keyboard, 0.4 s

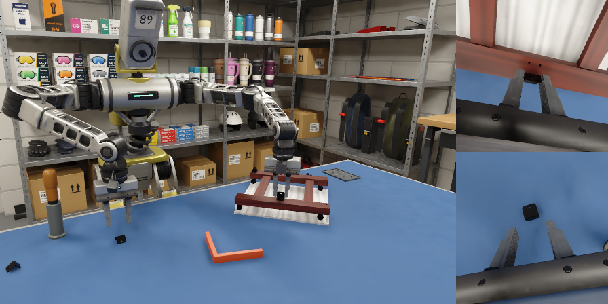R -303 447 885, 1 100 0, -89 1 -46, 43. L 179 422 1045, 0 100 -1, 97 0 -25, 25. Base. Camera 507, 0 26 96, 100 -1 0

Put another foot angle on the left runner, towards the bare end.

L> f5 x3
